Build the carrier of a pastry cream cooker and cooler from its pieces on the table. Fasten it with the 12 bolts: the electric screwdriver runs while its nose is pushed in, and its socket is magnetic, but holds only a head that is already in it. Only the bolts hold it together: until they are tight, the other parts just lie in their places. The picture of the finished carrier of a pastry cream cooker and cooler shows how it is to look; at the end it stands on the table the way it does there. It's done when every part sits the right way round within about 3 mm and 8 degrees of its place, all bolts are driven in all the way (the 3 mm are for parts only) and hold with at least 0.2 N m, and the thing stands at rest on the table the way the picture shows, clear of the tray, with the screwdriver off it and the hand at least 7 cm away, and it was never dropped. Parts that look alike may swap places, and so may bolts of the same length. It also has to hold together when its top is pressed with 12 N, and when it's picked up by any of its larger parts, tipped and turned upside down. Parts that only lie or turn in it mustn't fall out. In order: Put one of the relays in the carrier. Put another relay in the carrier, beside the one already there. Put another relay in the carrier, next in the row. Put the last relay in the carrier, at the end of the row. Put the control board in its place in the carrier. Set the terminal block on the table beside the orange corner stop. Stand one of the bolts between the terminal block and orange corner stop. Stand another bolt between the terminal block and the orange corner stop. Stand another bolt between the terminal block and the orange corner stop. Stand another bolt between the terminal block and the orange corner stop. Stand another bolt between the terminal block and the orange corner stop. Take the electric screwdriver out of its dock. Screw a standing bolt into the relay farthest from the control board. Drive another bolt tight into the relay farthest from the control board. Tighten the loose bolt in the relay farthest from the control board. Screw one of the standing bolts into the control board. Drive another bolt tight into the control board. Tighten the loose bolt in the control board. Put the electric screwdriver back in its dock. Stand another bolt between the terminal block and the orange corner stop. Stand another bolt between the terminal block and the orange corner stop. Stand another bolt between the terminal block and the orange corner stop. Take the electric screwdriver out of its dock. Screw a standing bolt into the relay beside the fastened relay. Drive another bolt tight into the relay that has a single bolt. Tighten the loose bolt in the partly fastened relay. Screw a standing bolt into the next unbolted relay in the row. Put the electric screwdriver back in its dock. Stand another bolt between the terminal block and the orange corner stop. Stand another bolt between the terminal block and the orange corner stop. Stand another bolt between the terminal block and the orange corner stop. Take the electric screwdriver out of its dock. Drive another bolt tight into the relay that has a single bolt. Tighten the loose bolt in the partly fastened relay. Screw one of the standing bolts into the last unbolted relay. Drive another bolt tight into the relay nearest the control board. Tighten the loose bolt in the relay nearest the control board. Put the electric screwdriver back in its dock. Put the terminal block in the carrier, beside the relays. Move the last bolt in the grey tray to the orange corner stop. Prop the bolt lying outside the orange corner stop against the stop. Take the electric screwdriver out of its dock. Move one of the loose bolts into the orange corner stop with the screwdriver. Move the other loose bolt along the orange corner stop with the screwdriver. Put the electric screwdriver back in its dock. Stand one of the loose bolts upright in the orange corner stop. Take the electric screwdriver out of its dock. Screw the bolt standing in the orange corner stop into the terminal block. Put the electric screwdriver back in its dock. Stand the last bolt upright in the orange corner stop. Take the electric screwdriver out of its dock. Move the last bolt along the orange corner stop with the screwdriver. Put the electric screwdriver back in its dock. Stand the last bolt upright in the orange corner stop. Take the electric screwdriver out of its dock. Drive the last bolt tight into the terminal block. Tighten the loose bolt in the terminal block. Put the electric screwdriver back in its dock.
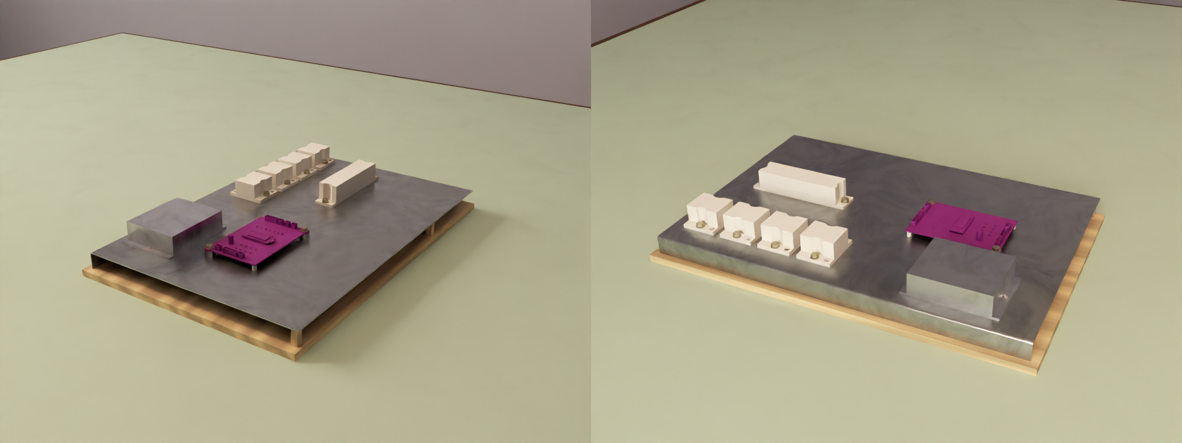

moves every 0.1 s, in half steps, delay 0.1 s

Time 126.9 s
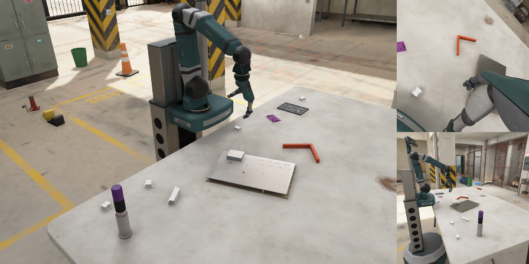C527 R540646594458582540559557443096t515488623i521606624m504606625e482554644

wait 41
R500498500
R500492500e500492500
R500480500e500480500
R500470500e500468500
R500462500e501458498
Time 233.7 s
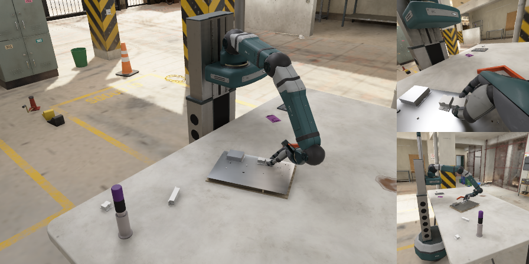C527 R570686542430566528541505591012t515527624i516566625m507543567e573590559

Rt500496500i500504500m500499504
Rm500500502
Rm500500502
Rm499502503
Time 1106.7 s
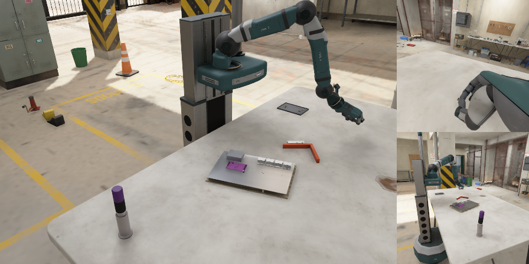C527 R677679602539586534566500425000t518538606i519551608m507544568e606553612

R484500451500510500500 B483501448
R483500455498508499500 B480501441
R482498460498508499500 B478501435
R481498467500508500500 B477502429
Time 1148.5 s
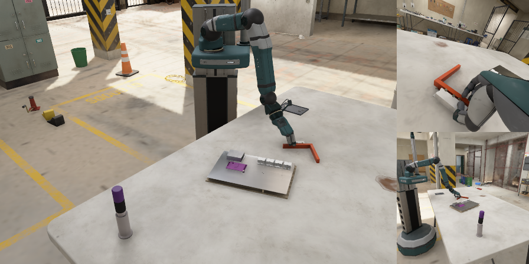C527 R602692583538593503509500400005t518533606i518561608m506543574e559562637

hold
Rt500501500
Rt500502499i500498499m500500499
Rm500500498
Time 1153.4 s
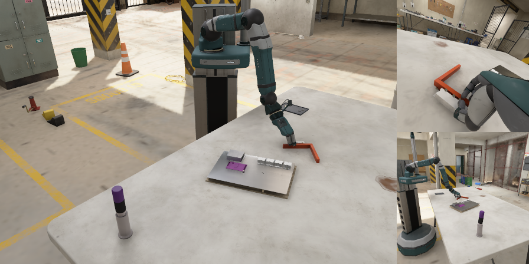C527 R602692583538593503509500400000t518536606i518558607m507543569e559562637

hold
hold
hold
hold
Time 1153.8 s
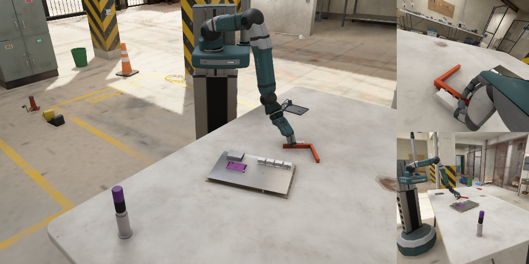C527 R602692583538593503509500400000t518536606i518558607m507543569e559562637

hold
hold
hold
hold
hold
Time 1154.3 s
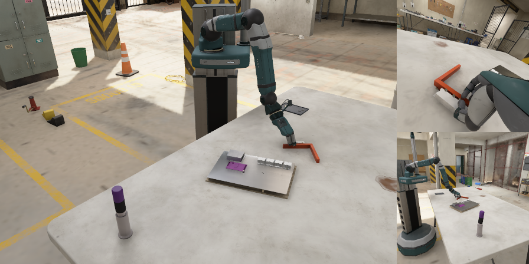C527 R602692583538593503509500400000t518536606i518558607m507543569e559562637

hold
hold
hold
hold
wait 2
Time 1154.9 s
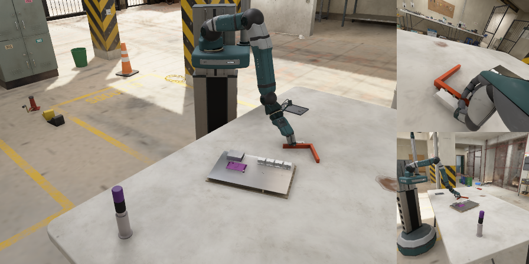C527 R602692583538593503509500400000t518536606i518558607m507543569e559562637

hold
hold
hold
hold
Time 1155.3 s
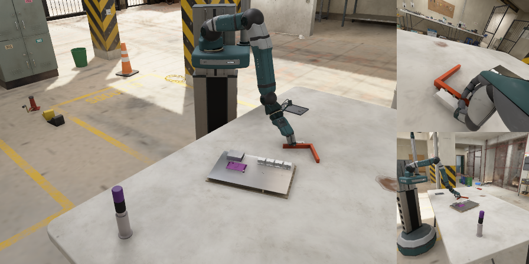C527 R602692583538593503509500400000t518536606i518558607m507543569e559562637

hold
hold
hold
hold
hold
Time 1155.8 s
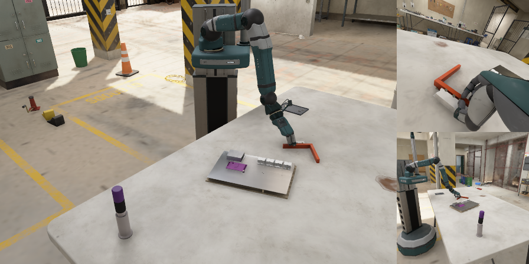C527 R602692583538593503509500400000t518536606i518558607m507543569e559562637

hold
hold
hold
hold
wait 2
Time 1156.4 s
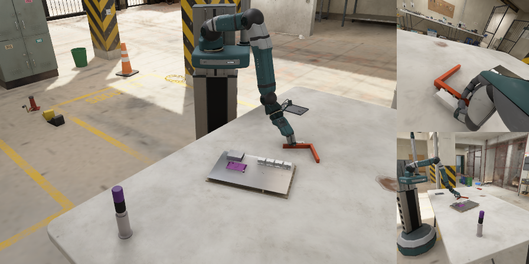C527 R602692583538593503509500400000t518536606i518558607m507543569e559562637

hold
hold
hold
hold
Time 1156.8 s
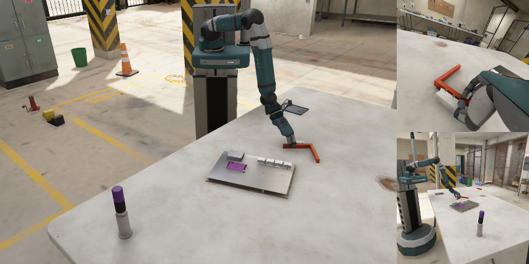C527 R602692583538593503509500400000t518536606i518558607m507543569e559562637

hold
hold
hold
Rm500500501
Rt500499501i500501501m500500502
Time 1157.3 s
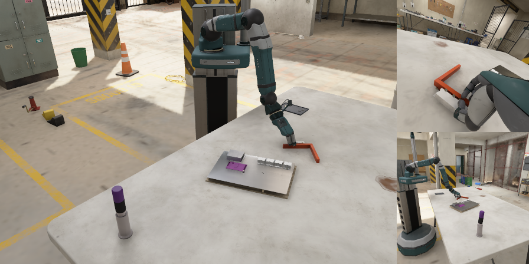C527 R602692583538593503509500400000t518536606i518558607m507543570e559562637

hold
Rt500496501i499505501m500500502
Ri499505501m500500502
Ri499505501m500500502
Ri499504501m500500502
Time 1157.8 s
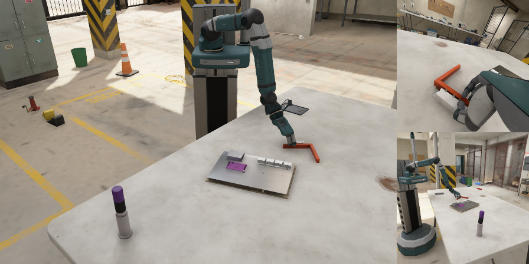C527 R602692583538593503509500400005t518532606i518562607m507543572e559562637

hold
hold
R499498503
R499488507i500501501
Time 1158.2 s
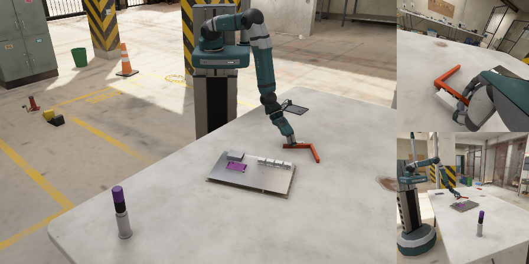C527 R602692583538593503509500400007t518532607i518564608m507543574e559562637

R495478513
R491474524500498500500i500498500
R489478529i500498499
R493488519
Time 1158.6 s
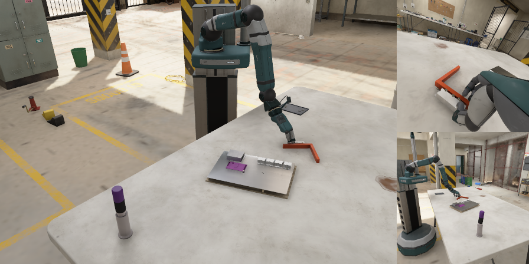C527 R600687587538593504510500400007t518531607i518564608m507543574e558556639

hold
Ri500499500
hold
hold
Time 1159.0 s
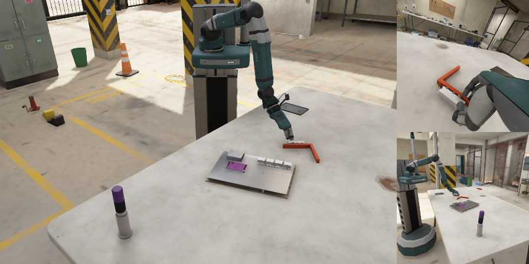C527 R600686589538593504510500401006t518532607i518563608m507543574e558556639

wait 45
R502502490499498503500t500501499i500498499
R509510472500496504500t500504498i501495498m500501498
R512516468500496504500t500508497i501492497m500500497
R506520480t501508496i502492496m500500497
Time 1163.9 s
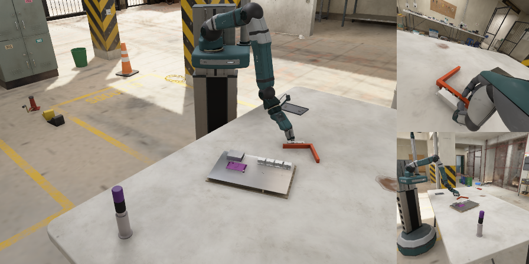C527 R601688585535593504512500401003t518534605i518560607m507543573e558559638

R501516493499498503500t500498502i500503502m499500502
Rm499500502
R500502500500500500500t499494503m500500502
Ri499502501m500500501
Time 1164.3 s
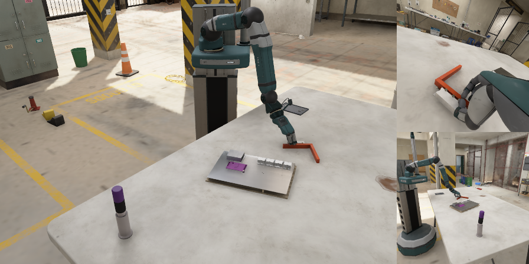C527 R601691583534594505513500401002t518535606i519560608m506543573e559561637

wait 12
R498500501
R497502499
hold
R500502500
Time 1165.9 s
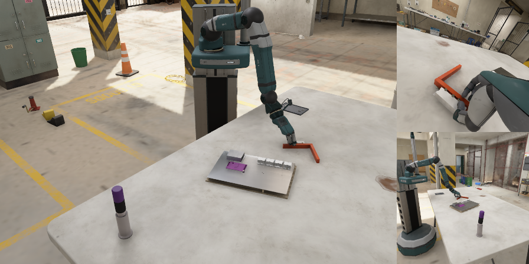C527 R601691583534594504513500401004t518533606i518561608m506543574e559561637

hold
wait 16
R501502502
hold
R500500500
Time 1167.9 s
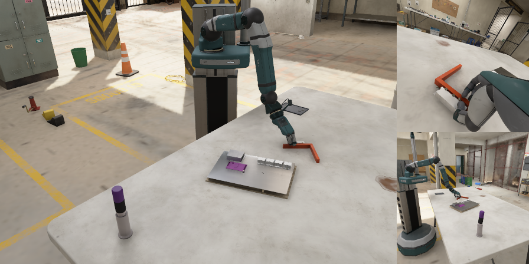C527 R601691583534594505513500401004t518533606i518561608m506543574e559561637

hold
hold
hold
hold
hold
hold
hold
hold
hold
hold
hold
hold
hold
hold
hold
R498500501
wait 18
Rt500505500i501495500
hold
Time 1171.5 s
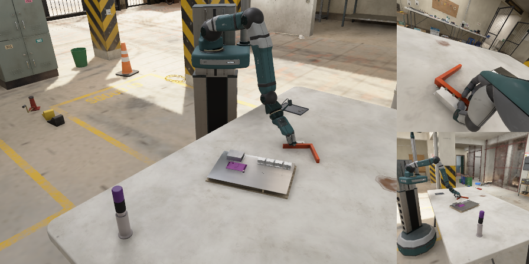C527 R601691583534594504513500401004t518533606i518561608m506543574e559561637

Ri501495500
Ri500495500
Ri500495500
Rt500501500i500495499
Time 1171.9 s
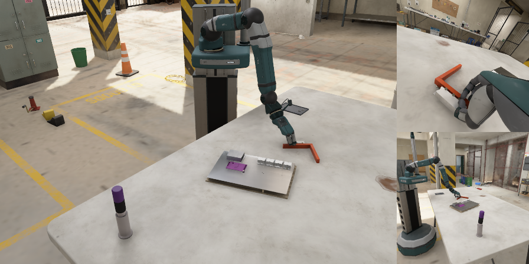C527 R601691583534594504513500401000t518538606i519555608m506543574e559561637

Rt500502500
Rt500504500
Rt500504500
Rt500500499
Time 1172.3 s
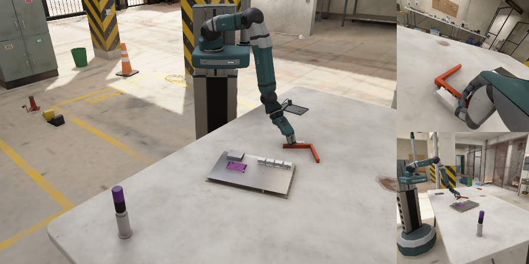C527 R601691583534594504513500401000t517540607i519552608m506543574e559561637

Rt501501498i501497498m500500498
Rm500500497
Rt500502499m500500497
Rm500500497
hold
Rm500501498
hold
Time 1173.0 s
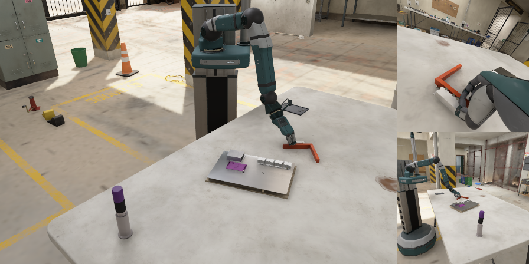C527 R601691583534594504513500401000t517540606i520551607m506544569e559561637

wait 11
Ri500498499
Rt500501500i499500500m500500502
Rt500498500i499504500m500499504
Ri499506500m500499504
Rt500498500m500499504
Rm500500502
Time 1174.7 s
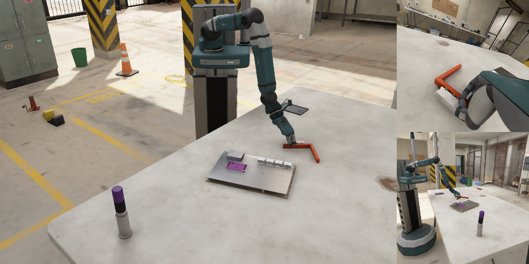C527 R601691583534594504513500401000t517538606i519555607m506543572e559561637

hold
Rm500501501
Rt500494500i499506500
hold
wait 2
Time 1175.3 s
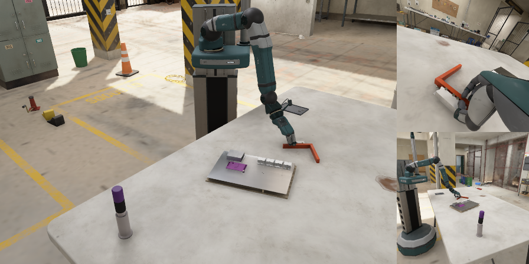C527 R601691583534594504513500401004t517534606i518561607m506544575e559561637

hold
hold
R499496503
R496486506
R495478513
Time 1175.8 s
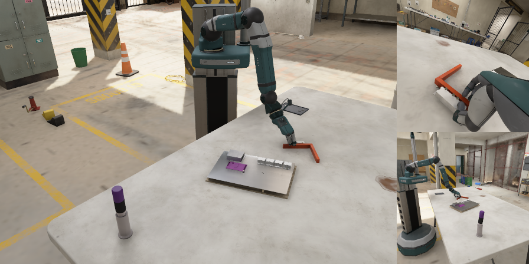C527 R601690584534594505513500401007t517532606i518563608m506544575e559560638

R491476524
R490480527500498500500
R494488516
hold
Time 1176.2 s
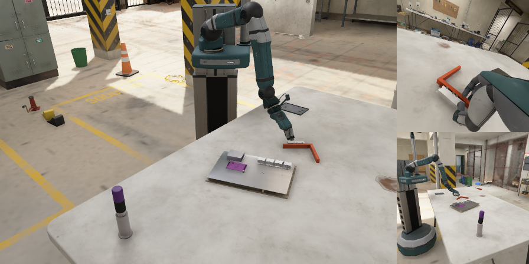C527 R599686588534594504514500401007t517532606i518563608m506544575e558556639

hold
hold
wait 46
R488494499495496504500
R466484494491488513500
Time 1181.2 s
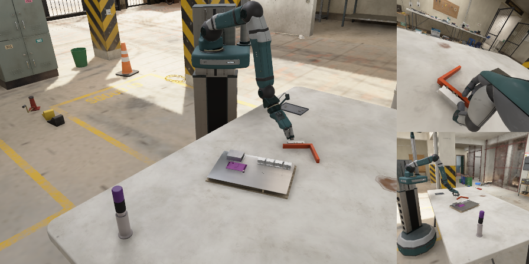C527 R599686588534594505514500401007t517532606i518563608m506544575e558555639

R445474491483480521500
R429468489478472528500
R418466490477468535500
R415464489478468537500
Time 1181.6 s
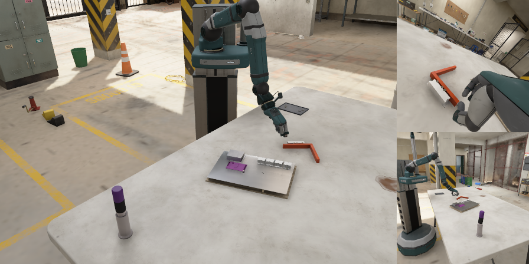C527 R588681586519598497528491405007t517532606i518563608m506544575e552549639

R413462490478470537500
R413462494478470539500
R412462497478468542500
R411464500478468542500
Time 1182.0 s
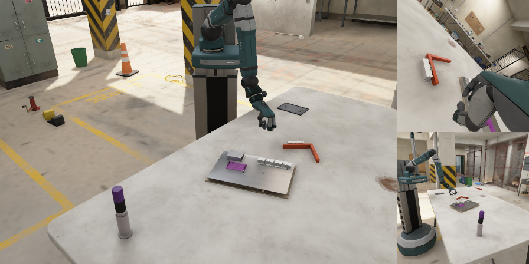C527 R568673584494598481553487416007t517532606i518563608m506544575e543540640

R410466502480470542500
R411466504483470543500
R412464506482470546500
R410464507483472548500
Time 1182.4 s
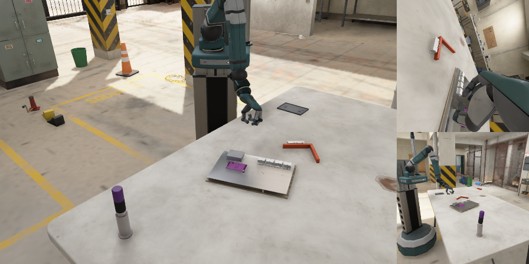C527 R549665584471588462574496433007t517532606i518563608m506544575e534533643

R409466508485474547500
R407466513485474549500
R407466517486474551500
R407466519487474552500
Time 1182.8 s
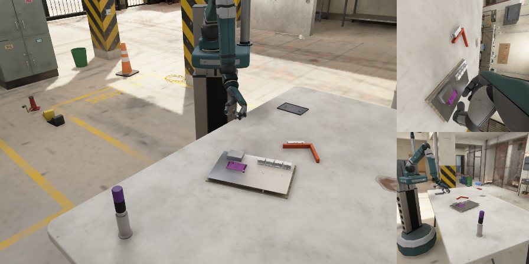C527 R527655586451565442585520451007t517532606i518563608m506544575e524525647

R413468521491476551500
R420468522493480547500
R432474521495484540500
R448480516495488531500
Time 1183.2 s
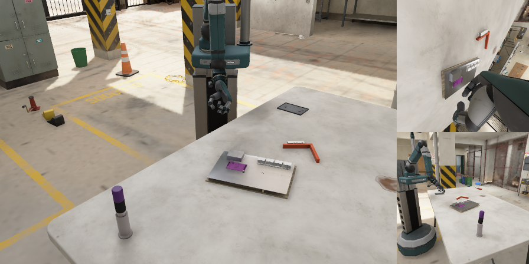C527 R510647590443541429580548463007t517532606i518563608m506544575e517521651

R466488507498494519500
R482494504500498509500
hold
hold
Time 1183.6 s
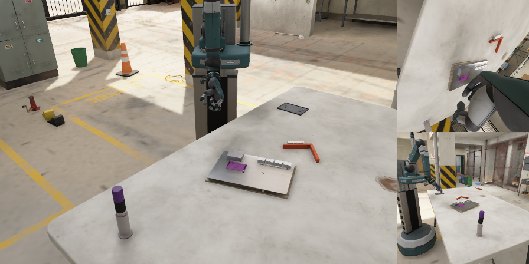C527 R504645592442533426575557466007t517532606i518563608m506544575e515521652

hold
hold
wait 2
R499500498 B502500497
R491500500500502500500 B507500487
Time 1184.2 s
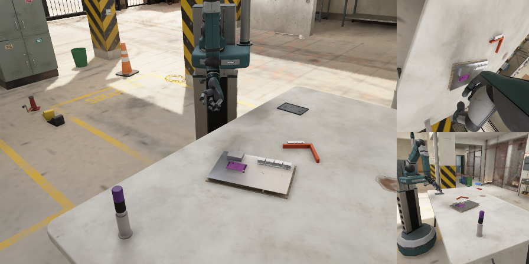C527 R504645592441533426575557466007t517532606i518563608m506544575e514521652

R476500500500506500500 B515500474
R462502503500510500500 B522499461
R455502505500512500500 B528499450
R457500508500510500500 B533498441
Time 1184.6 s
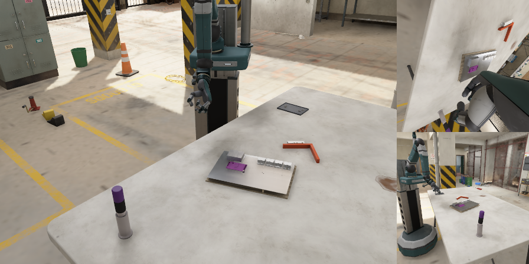C527 R485645588431533435569557455007t517532606i518563608m506544575e506521646

R461500510500510500500 B538498433
R466502511500508500500 B541497429
R474500509500506500500 B543497426
R481500508500504500500 B543497426
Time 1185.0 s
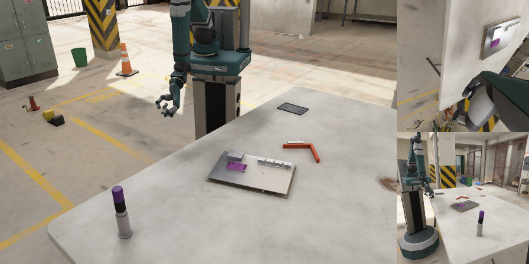C527 R447645585416533456554557438007t517532606i518563608m506544575e484521636

B542497427
R499500501 B539497430
R504500498500498500500 B536498437
R513498492500496500500 B532498446
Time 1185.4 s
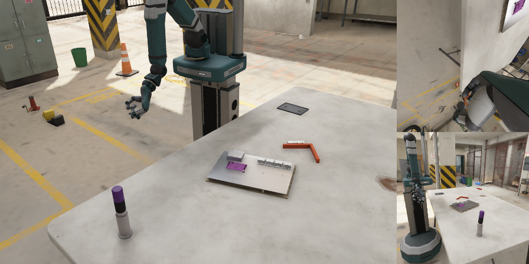C527 R411645587408533478538557427007t517532606i518563608m506544575e456521627

R520498485500494500500 B526499455
R524498480500492500500 B519499466
R528500475500490500500 B512499479
R534498471500490500500 B506499491
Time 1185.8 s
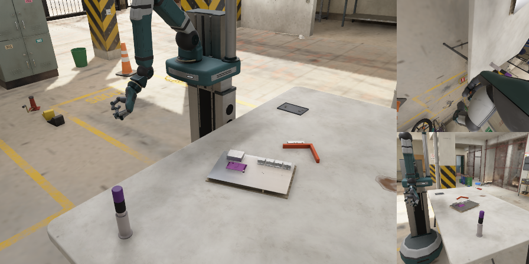C527 R399645586407533483533557425007t517532606i518563608m506544575e448521624

R534498470500490500500 B508499499
R529498475500490500500 B519499501
R515502481 B533500501
R503506486 B544500503
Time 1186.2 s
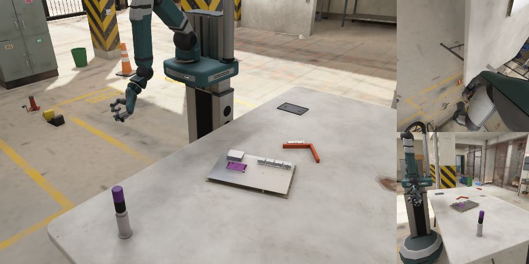C527 R399644575408533477538557427007t517532606i518563608m506544575e444521616

R502502492500498500500 B553500502
B559500501
B562500501
R498502499 B560500500
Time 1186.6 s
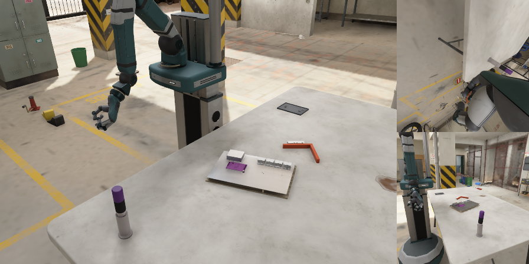C527 R382645557409533476539557428007t517532606i518563608m506544575e427521598

B556500500
B547500500
B537500500
B525500500
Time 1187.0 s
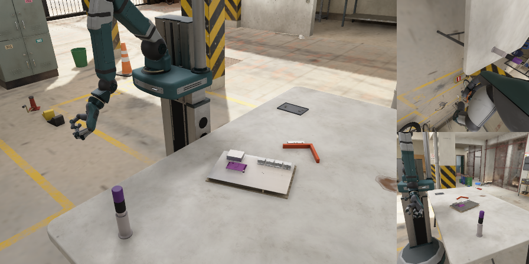C527 R367645542409533476539557428007t517532606i518563608m506544575e412521583

B511500501
R504498502 B504500505
R511498497498498499500 B504500513
R516500486500496500500 B509500524
